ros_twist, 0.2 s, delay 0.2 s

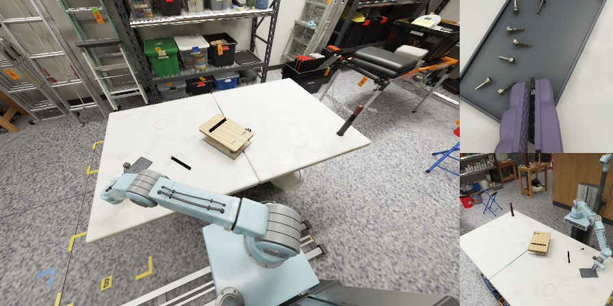R 606 512 17, 80 -16 -57, -20 -98 0, 7. Base. Camera 11 159 771, 59 -21 -78, -34 -94 0

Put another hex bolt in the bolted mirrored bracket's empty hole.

twist: {linear: {x: -0.002, y: -0.001, z: 0.009}, angular: {x: 0.00, y: 0.00, z: 0.00}}
gripper: {position: 0.008}
cmd_vel: {linear: {x: 0.000, y: 0.000}, angular: {z: 0.00}}
